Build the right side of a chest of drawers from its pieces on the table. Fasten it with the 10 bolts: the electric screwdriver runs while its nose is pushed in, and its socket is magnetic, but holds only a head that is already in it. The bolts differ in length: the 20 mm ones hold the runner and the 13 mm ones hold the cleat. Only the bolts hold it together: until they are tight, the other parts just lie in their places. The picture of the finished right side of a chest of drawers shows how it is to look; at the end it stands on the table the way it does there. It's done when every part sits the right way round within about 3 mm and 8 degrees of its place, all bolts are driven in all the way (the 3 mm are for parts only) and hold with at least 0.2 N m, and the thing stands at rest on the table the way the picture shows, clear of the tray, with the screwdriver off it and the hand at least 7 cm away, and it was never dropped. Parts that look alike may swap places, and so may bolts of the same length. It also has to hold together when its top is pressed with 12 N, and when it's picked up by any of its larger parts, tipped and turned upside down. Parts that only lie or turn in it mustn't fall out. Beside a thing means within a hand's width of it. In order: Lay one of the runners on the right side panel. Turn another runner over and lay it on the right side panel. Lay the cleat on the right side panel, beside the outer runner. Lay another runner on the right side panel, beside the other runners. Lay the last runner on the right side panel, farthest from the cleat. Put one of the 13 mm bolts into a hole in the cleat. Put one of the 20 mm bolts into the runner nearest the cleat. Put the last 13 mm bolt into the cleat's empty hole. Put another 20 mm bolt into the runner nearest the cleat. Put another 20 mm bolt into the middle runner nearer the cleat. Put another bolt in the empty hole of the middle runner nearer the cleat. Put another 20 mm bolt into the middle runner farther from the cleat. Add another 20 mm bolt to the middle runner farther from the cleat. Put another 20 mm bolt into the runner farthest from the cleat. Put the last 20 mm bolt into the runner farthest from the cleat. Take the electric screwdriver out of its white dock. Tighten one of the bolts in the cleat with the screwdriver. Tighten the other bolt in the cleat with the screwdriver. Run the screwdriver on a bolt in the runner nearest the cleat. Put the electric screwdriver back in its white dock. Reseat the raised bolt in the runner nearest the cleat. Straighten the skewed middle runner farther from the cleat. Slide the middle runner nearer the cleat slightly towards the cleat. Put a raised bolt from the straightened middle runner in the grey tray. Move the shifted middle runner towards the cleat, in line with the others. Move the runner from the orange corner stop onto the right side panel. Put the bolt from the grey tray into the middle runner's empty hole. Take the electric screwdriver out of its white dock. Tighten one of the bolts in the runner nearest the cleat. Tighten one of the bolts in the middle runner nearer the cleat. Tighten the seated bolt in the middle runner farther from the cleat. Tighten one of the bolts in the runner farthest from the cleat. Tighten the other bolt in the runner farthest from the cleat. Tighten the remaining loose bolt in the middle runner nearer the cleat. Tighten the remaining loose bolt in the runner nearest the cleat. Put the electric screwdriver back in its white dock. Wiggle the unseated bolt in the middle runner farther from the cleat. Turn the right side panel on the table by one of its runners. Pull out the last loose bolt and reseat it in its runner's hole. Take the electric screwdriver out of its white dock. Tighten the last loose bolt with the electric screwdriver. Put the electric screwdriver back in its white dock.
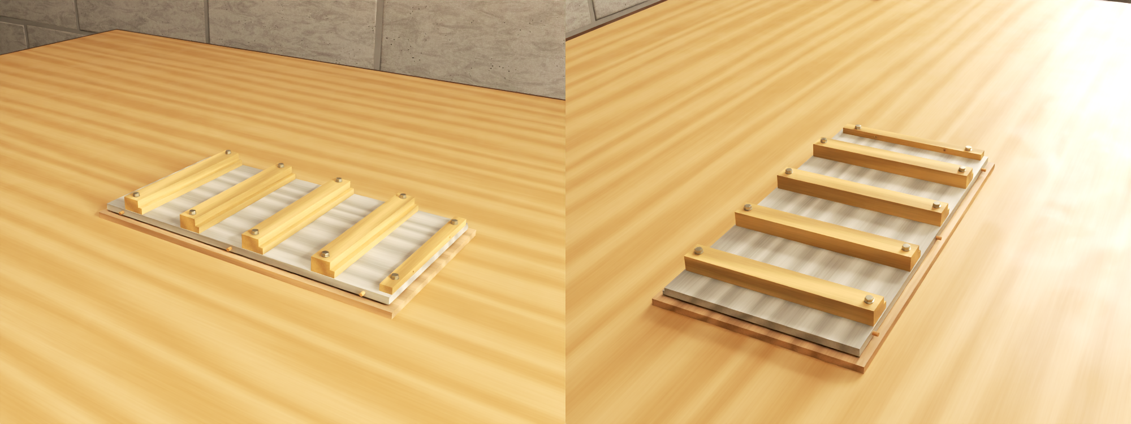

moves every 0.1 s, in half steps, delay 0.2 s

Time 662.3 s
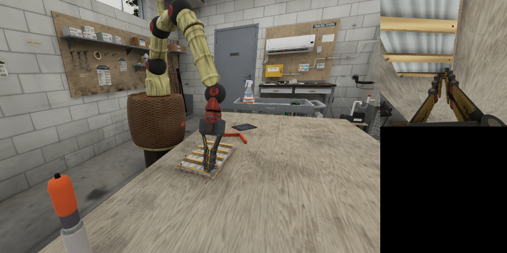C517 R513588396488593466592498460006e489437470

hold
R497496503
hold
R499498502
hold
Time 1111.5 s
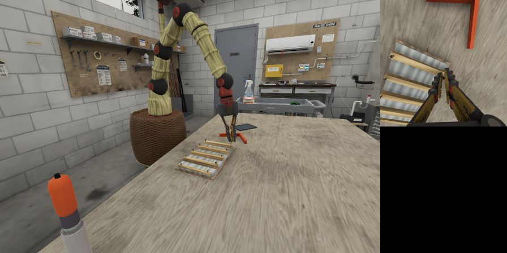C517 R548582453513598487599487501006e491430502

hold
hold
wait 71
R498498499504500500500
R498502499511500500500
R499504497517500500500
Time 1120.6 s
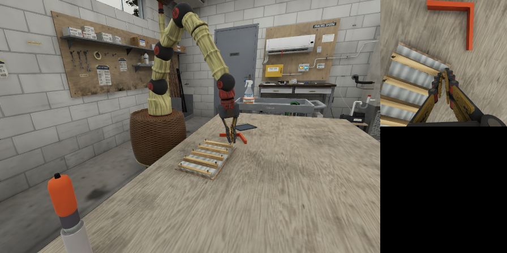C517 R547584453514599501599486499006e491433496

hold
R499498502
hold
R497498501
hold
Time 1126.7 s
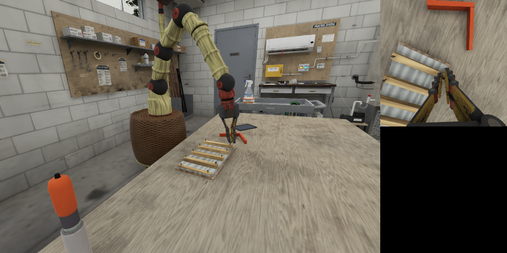C517 R547584453514599501599486499006e491433496

hold
hold
R499496502
hold
hold
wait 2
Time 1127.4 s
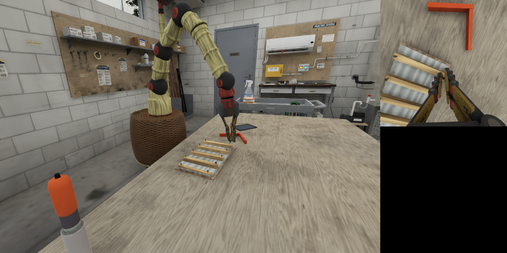C517 R547582453514599501599486499006e490432497

hold
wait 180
R500492500
R501490503
R508486507
R516488515499500502500
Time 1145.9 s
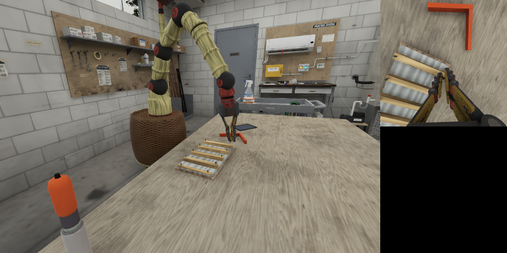C517 R547581453514599501599486499006e490432497

R527488523499500504500
R537492531500500504500
R544494536500500506500
R548496537500500506500
R549496540499500504500
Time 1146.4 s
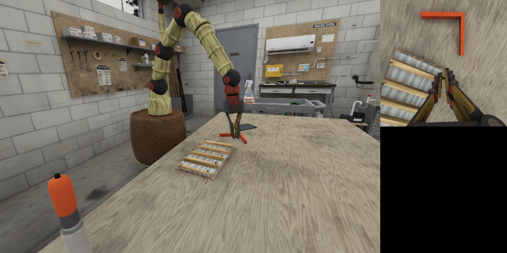C517 R556580459510600501600490499006e494432501

R551498541499500504500
R551498541500500504500
R550498538500500504500
R545500534500500504500
R535504531499500504500
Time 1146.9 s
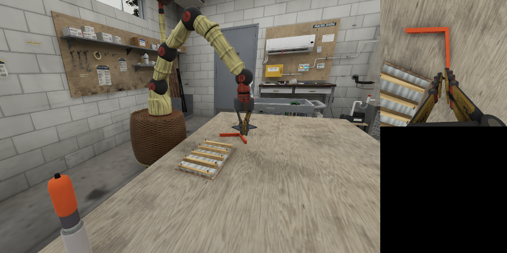C517 R570580469504600500600496499006e503435506

R527510525499500504500
R516516519
R509516510
R501514503
R498510499
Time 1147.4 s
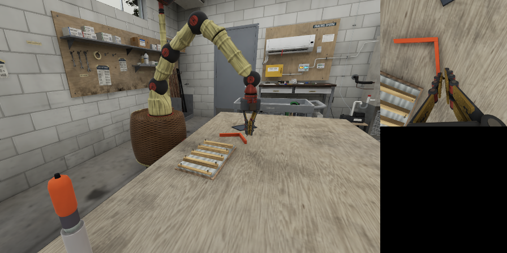C517 R576583475501600499600499499006e509438508

R496506499
hold
hold
hold
R498496499
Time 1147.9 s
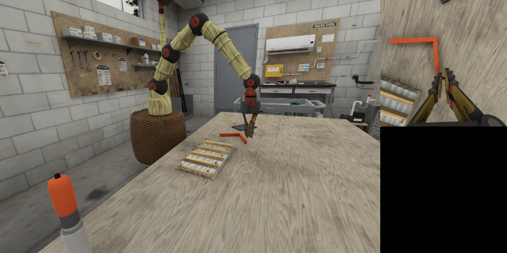C517 R576585475502600499600498499006e511440508

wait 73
R498498499
R498502499
R498504499
R496506500
R494504500
R491502501
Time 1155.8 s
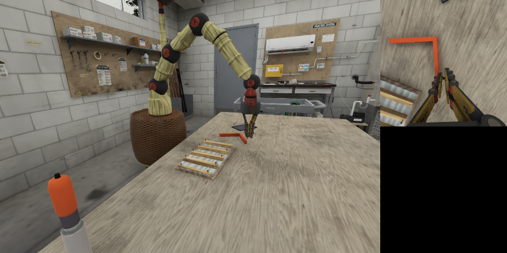C517 R577586475502600499600498499006e511441507

R491498501
R492498499
R492496499
R491496501
R491496501
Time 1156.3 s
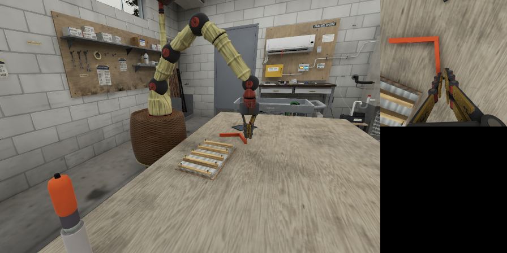C517 R575587475502600499600498499006e511441507

R492498499
R494498500
R494498500
hold
R498496499
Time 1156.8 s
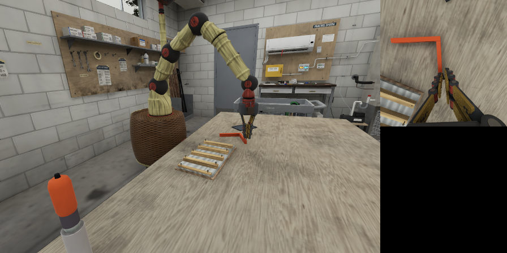C517 R574587475502600499600498499006e510440507

R502496501
hold
hold
R501496498
hold
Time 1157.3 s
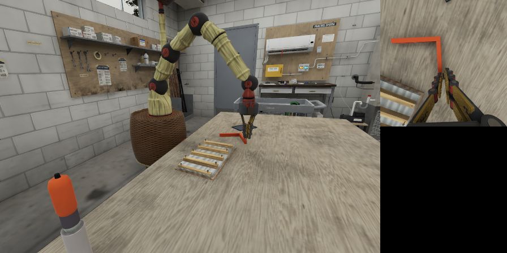C517 R574587476502600499600498499006e510440507

hold
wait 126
R497494501
R497490501
R498482499
R494476498
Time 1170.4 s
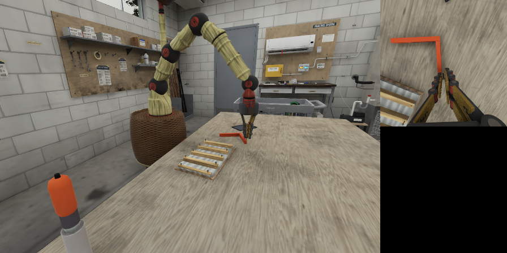C517 R574587475502600499600498499006e510440507

R488472491496500500500
R479472483492500499500
R465474474485500499500
R453478467482500497500e476472506
R446482462477500498500
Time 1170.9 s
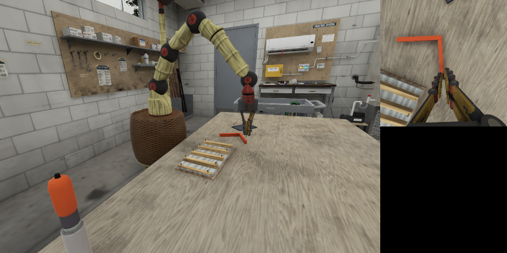C517 R572582474502600496600498499006e506436509

R443486459475500497500
R441494458475500497500
R444498457475500497500
R447504459477500500500
R453508461479498498500
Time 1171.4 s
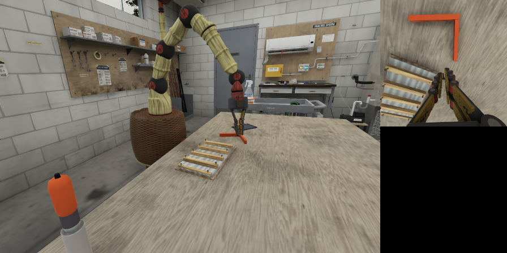C517 R559578464505597477600495500006e497429511

R462510471482498497500
R471514480485500499500e504512495
R485512490
R495510496
R498506499
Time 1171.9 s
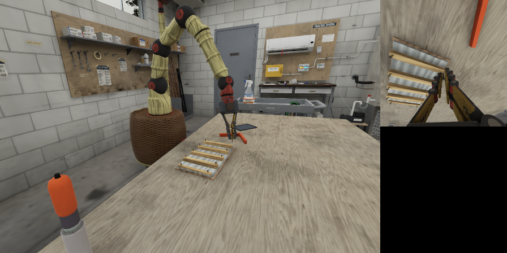C517 R548581455507592461600493502006e493430511

R496500500
hold
hold
hold
hold
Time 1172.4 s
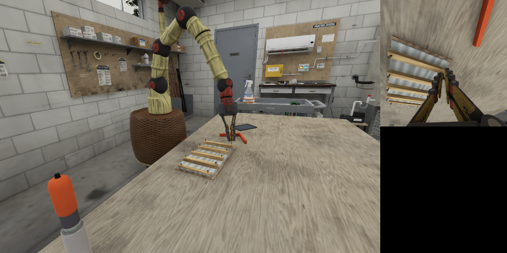C517 R547583454507591460600493502006e494431511

hold
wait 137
R498500499
hold
R498502499499500497500
R498502499
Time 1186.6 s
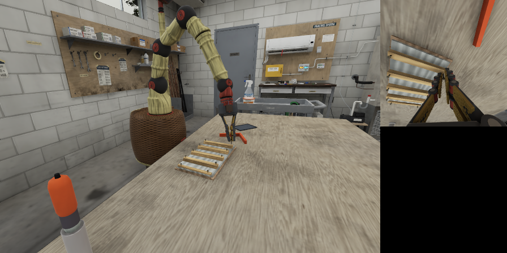C517 R547583454507591460600494502006e494431510

hold
R497500501
hold
R499500502
R497500501
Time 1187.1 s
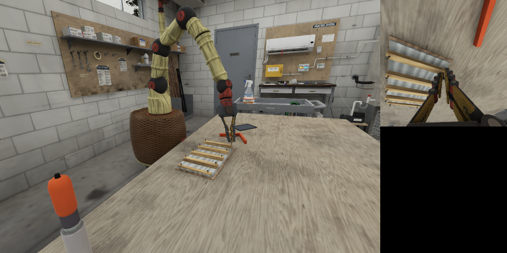C517 R547584454508591460600492502006e494432510

hold
R496498499
hold
hold
hold
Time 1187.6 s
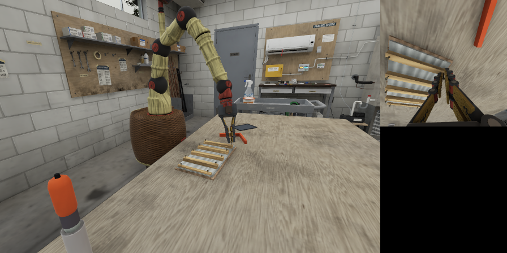C517 R547585454508591460600492502006e494432510

hold
R496496500
R498496499
R500498500
R499498502
